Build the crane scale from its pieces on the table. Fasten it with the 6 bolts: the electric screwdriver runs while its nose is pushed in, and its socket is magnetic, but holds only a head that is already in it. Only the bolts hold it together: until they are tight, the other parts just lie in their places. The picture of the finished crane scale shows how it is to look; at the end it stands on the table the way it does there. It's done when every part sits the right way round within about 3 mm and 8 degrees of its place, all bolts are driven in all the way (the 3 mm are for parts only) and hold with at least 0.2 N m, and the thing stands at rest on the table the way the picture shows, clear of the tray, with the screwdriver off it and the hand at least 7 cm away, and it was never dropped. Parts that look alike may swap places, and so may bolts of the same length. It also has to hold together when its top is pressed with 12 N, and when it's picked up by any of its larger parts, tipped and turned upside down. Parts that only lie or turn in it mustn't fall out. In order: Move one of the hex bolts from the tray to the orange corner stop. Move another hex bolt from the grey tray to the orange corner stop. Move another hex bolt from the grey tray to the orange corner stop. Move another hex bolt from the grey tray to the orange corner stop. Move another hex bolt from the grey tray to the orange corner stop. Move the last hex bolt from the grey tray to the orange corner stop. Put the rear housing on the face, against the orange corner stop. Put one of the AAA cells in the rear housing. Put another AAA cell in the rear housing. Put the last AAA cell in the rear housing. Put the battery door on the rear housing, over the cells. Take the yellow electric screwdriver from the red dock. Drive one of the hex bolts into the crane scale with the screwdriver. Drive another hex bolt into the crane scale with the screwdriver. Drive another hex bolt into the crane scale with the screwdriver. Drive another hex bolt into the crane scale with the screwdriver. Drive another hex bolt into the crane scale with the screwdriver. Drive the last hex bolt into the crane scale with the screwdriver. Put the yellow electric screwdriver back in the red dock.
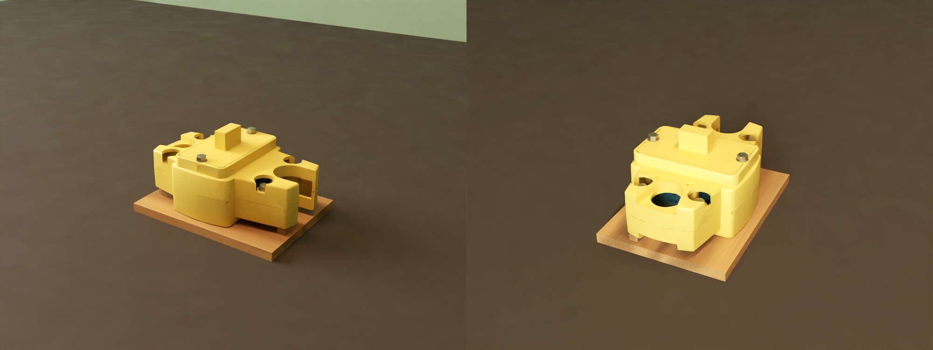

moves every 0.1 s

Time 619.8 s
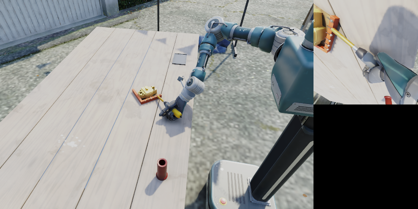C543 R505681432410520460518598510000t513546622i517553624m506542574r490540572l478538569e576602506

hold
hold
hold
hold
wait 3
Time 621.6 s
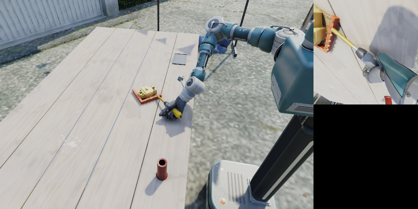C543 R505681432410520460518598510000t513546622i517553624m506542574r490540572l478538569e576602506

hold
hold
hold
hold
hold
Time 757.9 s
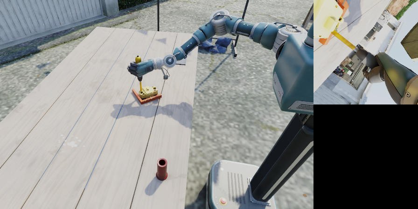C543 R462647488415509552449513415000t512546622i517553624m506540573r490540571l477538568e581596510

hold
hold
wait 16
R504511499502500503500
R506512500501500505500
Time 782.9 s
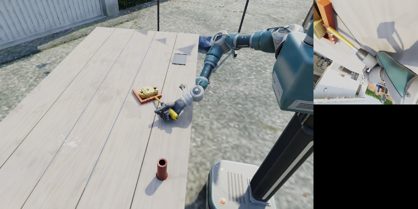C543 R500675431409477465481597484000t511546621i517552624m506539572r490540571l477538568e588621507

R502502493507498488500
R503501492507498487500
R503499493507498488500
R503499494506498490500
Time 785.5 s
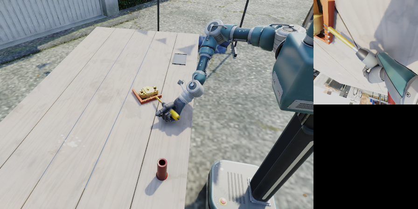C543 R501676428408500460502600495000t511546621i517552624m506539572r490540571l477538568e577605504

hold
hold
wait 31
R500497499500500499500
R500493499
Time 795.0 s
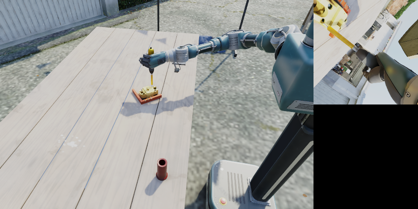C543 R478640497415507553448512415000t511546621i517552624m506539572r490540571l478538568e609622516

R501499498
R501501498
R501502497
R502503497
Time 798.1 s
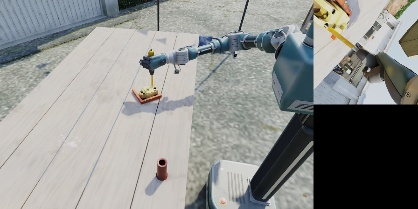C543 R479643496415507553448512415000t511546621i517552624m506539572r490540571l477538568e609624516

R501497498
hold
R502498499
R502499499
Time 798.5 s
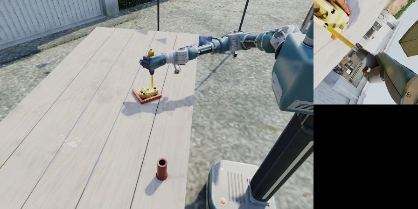C543 R479642496415507553448512415000t511546621i517552624m506539572r490540571l477538568e609624516

R502500499
R501501499
R501502499
R501503498
R501503498
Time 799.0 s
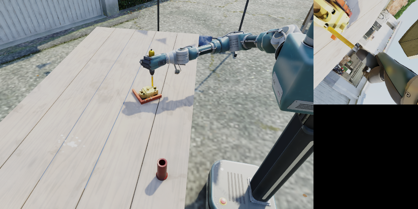C543 R479643496415507553448511415000t511546621i517552624m506539572r490540571l477538568e610624516

hold
hold
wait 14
R501500499
R501497499
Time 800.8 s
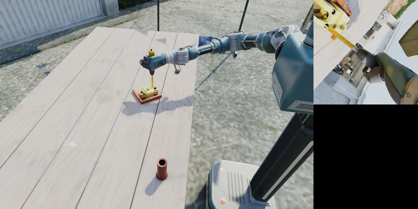C543 R479642496415507553448512415000t511546621i517552624m506539572r490540571l477538568e610624516

R502497499
hold
R502497498
R501498498
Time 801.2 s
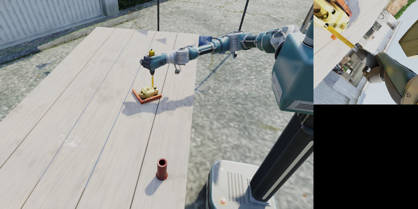C543 R479642496415507553448512415000t511546621i517552624m506539572r490540571l478538568e610624516

hold
R500501499
hold
R501502499
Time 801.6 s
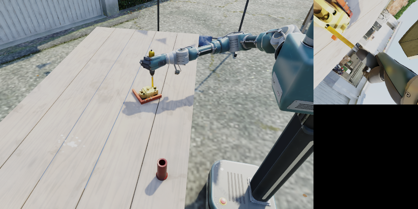C543 R479643496415507553448512415000t511546621i517552624m506539572r490540571l478538568e610625516

hold
hold
hold
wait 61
R500501499
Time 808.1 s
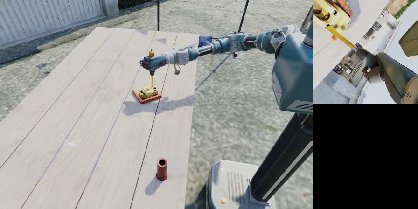C543 R479643496415507553448512415000t511546621i517552624m506539572r490540571l478538568e610625515

R500504498
R501505498
R502504499
R502506499
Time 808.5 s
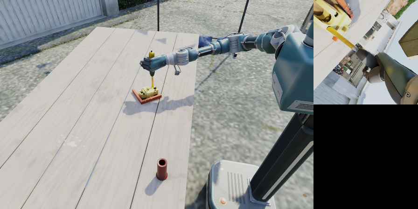C543 R479645496415507553448512415000t511546621i517552624m506539572r490540571l478538568e610626515

R501508499
R501508499
R502508499
R502508499
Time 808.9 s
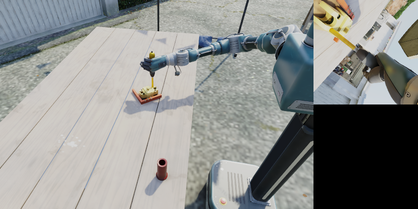C543 R479646496415507552449511415000t511546621i517552624m506539572r490540571l477538568e610627515

hold
R501510499
R501510499
R501511498
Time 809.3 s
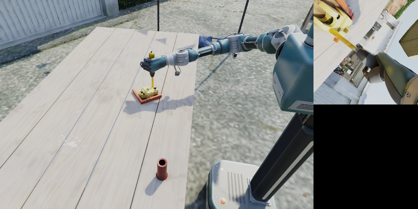C543 R479646496415509552449511415000t511546621i517552624m506539572r490540571l477538568e610626515

R501511498
R501511498
R501512498
hold
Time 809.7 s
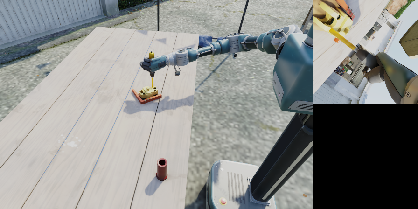C543 R479646497415509552448511415000t511546621i517552624m506539572r490540571l477538568e610626515

R501512497
hold
R502513497
hold
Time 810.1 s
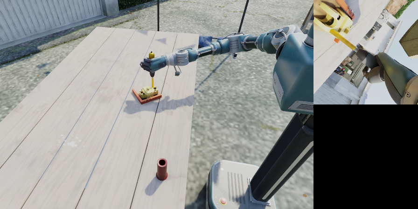C543 R479647497415509553448511415000t511546621i517552624m506539572r490540571l477538568e610626515

R501513498
hold
hold
R501513498502500502500
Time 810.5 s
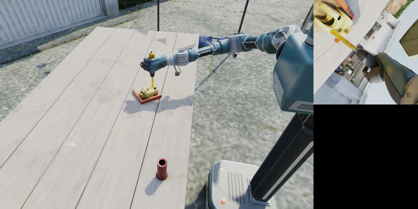C543 R479647497415509553448511415000t511546621i517552624m506539572r490540571l477538568e610626515

hold
hold
hold
hold
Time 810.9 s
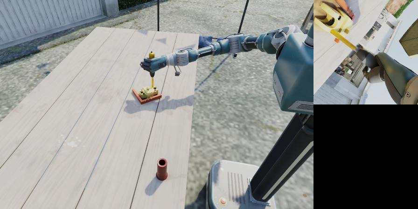C543 R479647497416510553448510415000t511546621i517552624m506539572r490540571l477538568e610626515

hold
hold
hold
hold
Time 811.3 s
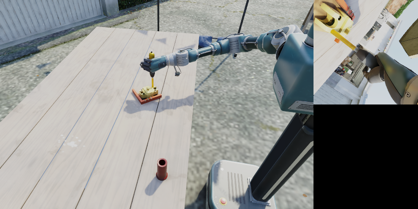C543 R479647497415509553448510415000t511546621i517552624m506539572r490540571l477538568e610627514

hold
hold
hold
hold
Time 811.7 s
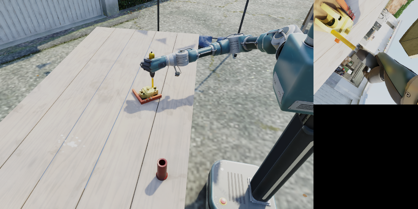C543 R479647497415509553448510415000t511546621i517552624m506539572r490540571l477538568e610627514

hold
hold
hold
hold
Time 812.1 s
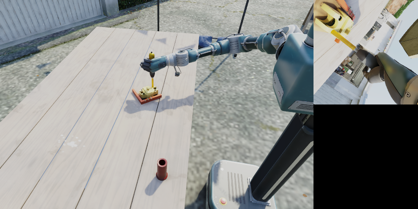C543 R479647497415509553448510415000t511546621i517552624m506539572r490540571l477538568e610627514

hold
R501510497
hold
hold
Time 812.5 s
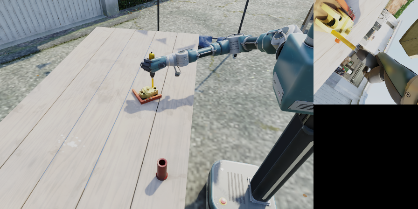C543 R479647497415509553448510415000t511546621i517552624m506539572r490540571l477538568e610627514

hold
hold
hold
hold
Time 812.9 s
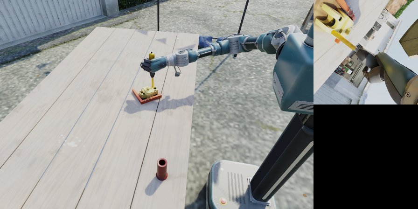C543 R479647497415509553448510415000t511546621i517552624m506539572r490540571l477538569e610627514

hold
hold
hold
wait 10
R500510497502500501500
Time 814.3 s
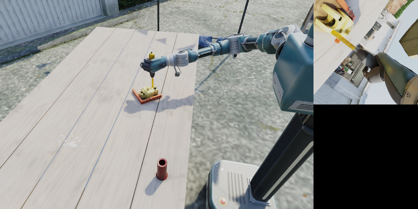C543 R479647497415509553448510415000t511546621i517552624m506539573r490540571l477538568e610627514

R496512495504500499500
R493514493505500496500
R490516491507499493500
R489517490508499492500
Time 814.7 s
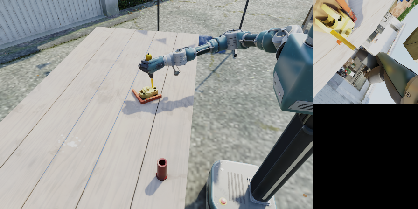C543 R476648495416514553450519416000t511546621i517552624m506539572r490540571l477538569e605621516

R489517490508500492500
R491517492507500493500
R494517494506500495500
R496516495505500497500
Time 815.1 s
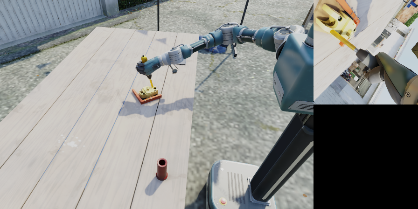C543 R473650493418519554452529417000t511546621i517552624m506539572r490540571l477538568e597612516

R498515496504500499500
R499515497
hold
hold
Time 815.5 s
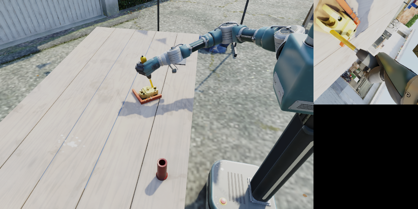C543 R472650492418520554453530417000t511546621i517552624m506539572r490540571l477538568e595611515

hold
R500514497504500500500
R499515497
R498515496504501499500
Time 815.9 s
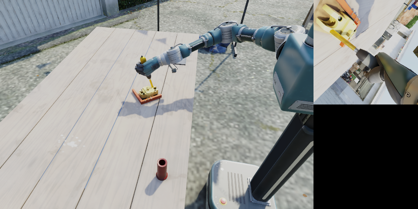C543 R472650492418521553454532417000t511546621i517552624m506539572r490540571l476538568e595610515

R499515496504501499500
R498515496
R499515495504501500500
R499515496504501500500
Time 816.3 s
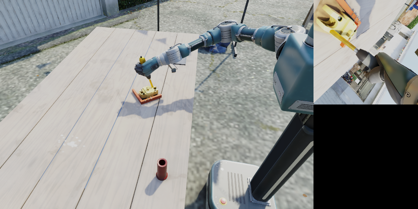C543 R471651492419522554455534418000t511546621i517552624m506539572r490539571l476537568e593609515

R499515496504501500500
hold
hold
hold
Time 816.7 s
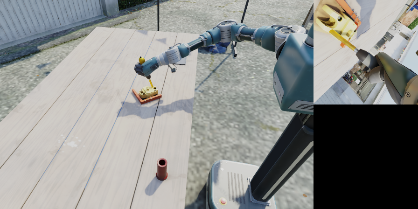C543 R471651492419522554455534418000t511546621i517552624m506539572r490539571l476537568e593608515

hold
hold
hold
R499514497504501500500
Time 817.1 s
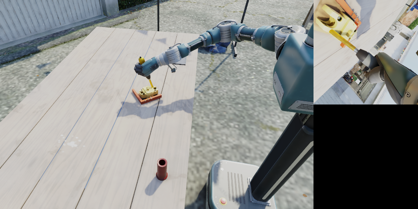C543 R471651491419522554455535418000t511546621i517552624m506539572r490539571l476537568e592608515

R499515496504500499500
R498515496504500499500
R499515497504501500500
R499515498504501500500
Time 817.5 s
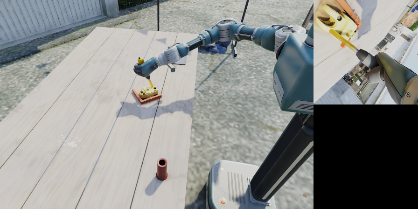C543 R470651491419523554456537418000t511546621i517552624m506539572r490539571l476537569e591607514

R499515498504501500500
hold
hold
R501514499503501501500
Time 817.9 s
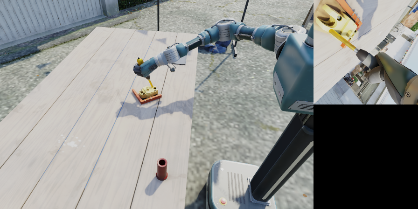C543 R470651491419524554457538418000t511546621i517552624m506539572r490539571l476538569e590606514

hold
hold
hold
hold
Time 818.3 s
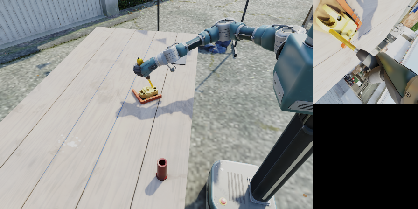C543 R469651491420524554457538418000t511546621i517552624m506539572r490540571l476538569e590606514

R501515498504501501500
R501515498504500500500
R502514499504500500500
R503514500503500500500
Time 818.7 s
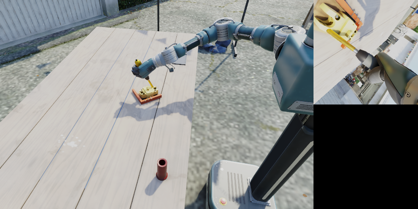C543 R468652489421525555457542420000t511547621i517552624m506539572r490539571l476538569e587605513

R504514500
hold
R505514500503499501500
R505514500
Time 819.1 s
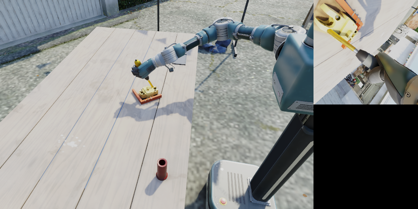C543 R468653489421526556458543420000t511547621i517552624m506539572r490539571l476537569e587604512

hold
hold
hold
hold
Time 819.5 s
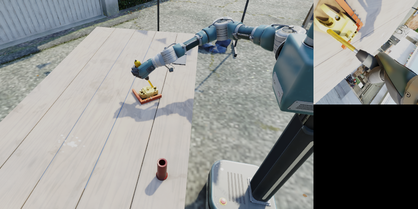C543 R467653489421526556458543420000t511547621i517552624m506539572r490539571l476538569e586604512

hold
R505512502
R504510501
R504507501
R504503501
R504499501
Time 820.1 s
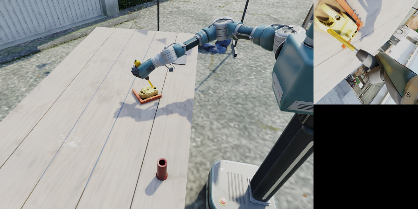C543 R468653489421526556458544420000t511547621i517552624m506539572r490539571l476538569e587604512

R503497499
R503495498
R502494498
R502492499500500502500
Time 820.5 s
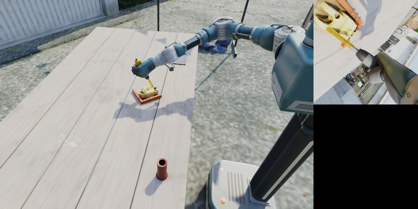C543 R468651489421524556457544421000t511547621i517552624m506539572r490539571l477538569e588604513

R503489499499500503500
R503490499
R503494499499500501500m500500496
R501498498
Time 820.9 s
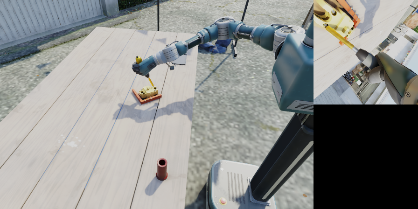C543 R469647490420522556456541420000t511547621i517552624m506539572r490539571l477538569e589604514

hold
hold
hold
hold
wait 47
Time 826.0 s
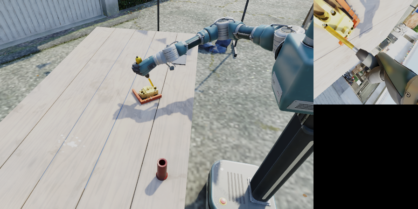C543 R468648489420522556456541420000t511547621i517552624m506539572r490539571l477538569e589604514

R501496498
R501492498500499500500
R501488494502498500500e497488501
R501487489504496499500
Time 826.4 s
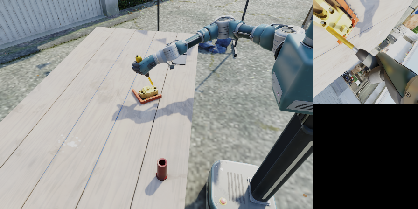C543 R468645488419521555457542420000t511547621i517552624m506539572r490539571l477538569e589602514

R500488479507492499500
R500493471509488499500
R501497466512486499500
R503499465513486498500
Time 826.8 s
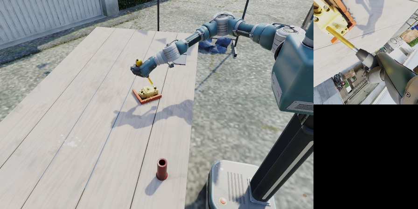C543 R468642477411514543470554421000t511547621i517552624m506539572r490539571l477538569e586598513

R507501465513486498500
R509502466513485499500
R510505467513485499500
R510506467513485498500
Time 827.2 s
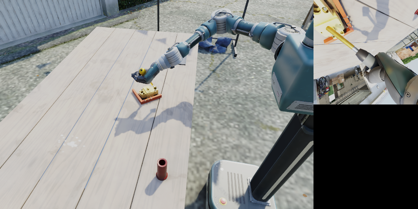C543 R471644463404509526486568428000t511547621i517552624m506539572r490539571l477538569e582594511

R511508467513485498500
R512510468513485498500
R513514469513485499500
R514515471513486499500
